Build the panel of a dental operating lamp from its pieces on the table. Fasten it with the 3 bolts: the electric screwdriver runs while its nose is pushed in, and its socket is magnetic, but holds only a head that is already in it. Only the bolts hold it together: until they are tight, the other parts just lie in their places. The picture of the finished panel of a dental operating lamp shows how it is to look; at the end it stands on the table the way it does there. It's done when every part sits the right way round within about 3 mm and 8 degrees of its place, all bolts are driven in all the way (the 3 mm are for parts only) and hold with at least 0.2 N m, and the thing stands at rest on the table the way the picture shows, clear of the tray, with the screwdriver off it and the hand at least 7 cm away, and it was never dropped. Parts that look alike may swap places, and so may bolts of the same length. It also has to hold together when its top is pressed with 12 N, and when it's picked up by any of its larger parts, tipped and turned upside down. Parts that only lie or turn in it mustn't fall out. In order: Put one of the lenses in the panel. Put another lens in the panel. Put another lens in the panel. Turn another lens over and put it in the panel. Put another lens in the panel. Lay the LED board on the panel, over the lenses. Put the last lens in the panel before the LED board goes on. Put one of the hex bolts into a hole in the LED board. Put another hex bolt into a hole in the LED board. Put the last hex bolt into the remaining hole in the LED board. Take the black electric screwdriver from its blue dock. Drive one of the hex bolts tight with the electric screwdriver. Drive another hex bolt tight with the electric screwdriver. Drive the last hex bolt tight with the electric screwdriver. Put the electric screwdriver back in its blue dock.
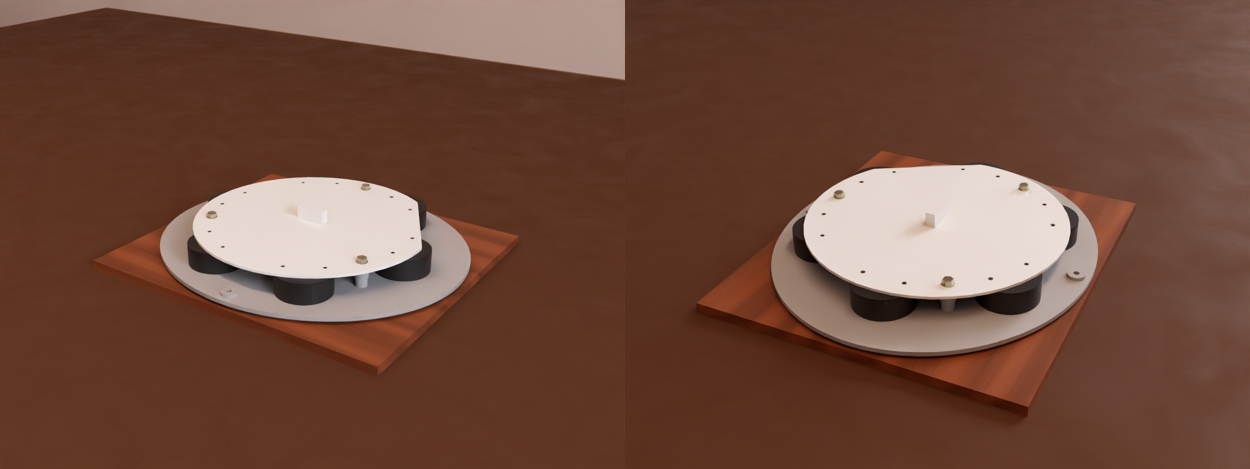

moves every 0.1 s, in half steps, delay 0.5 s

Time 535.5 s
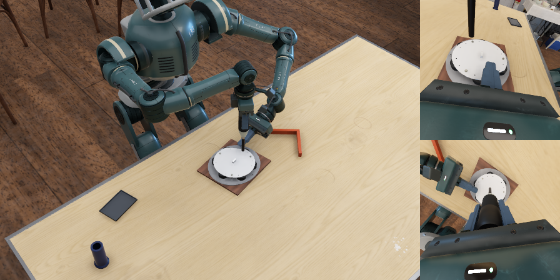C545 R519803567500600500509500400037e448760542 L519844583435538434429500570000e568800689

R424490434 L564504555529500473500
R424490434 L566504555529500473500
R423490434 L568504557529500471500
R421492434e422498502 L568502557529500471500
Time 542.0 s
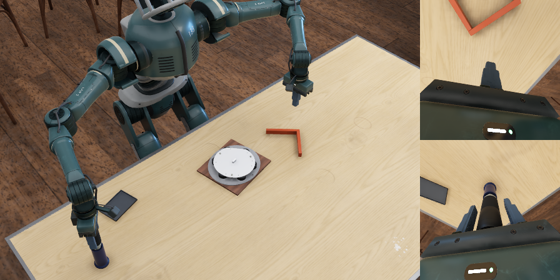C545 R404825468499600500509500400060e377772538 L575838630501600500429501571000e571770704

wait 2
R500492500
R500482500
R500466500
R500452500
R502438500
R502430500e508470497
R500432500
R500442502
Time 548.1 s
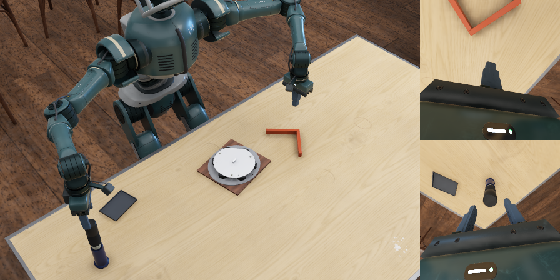C545 R404800468499600500509500400060e379763537 L575838630501600500429501571000e571769704

hold
hold
hold
hold
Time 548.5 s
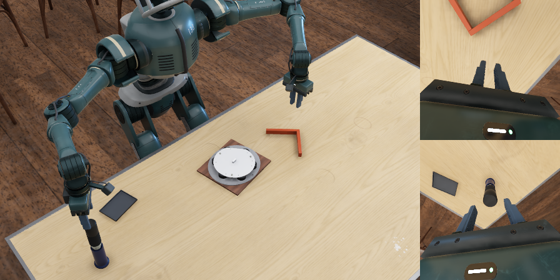C545 R404800468499600500509500400060e379763537 L575838630501600500429501571025e571769704

hold
hold
hold
hold
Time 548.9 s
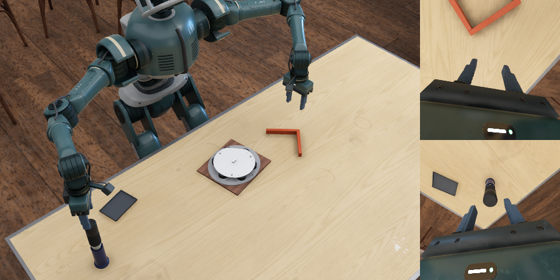C545 R404800468499600500509500400060e379763537 L575838630501600500429501571060e571769704

hold
hold
hold
hold
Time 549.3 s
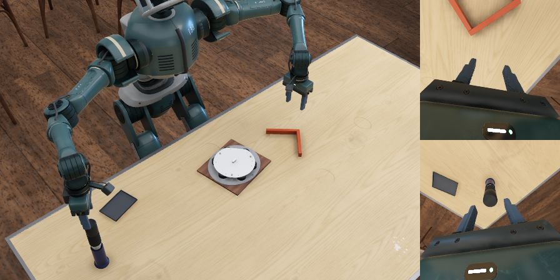C545 R404800468499600500509500400060e379763537 L575838630501600500429501571060e571769704

hold
hold
hold
hold
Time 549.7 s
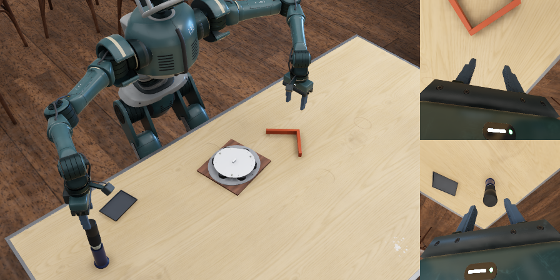C545 R404800468499600500509500400060e379763537 L575838630501600500429501571060e571769704

done
